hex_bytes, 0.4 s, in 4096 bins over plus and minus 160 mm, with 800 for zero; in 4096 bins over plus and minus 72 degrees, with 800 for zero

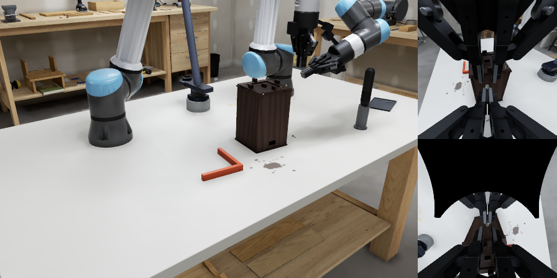R 297 270 1196, 0 100 0, 30 0 -95, 13. L 326 312 1205, -86 43 -27, -30 0 95, 2. Camera 544, 0 42 91, 100 0 0

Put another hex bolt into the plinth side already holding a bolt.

7F87FF8A3800800800D93800800800800800800FFF
